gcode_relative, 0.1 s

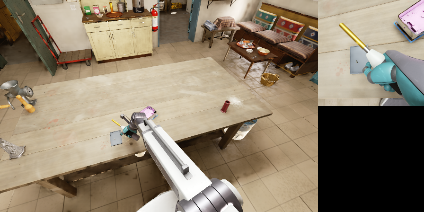R 563 248 71, -35 71 -61, 69 -25 -68, 0, tips 37 65 101, 19 31 75, 5 29 74, -8 25 72, -21 28 72. Base. Camera 31 150 904, 65 -19 -73, -27 -96 0

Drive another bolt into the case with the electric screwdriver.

G91 G1 X-4.8 Y7.8 Z0.6 A0.8 B2.0 C-3.6 S0.0
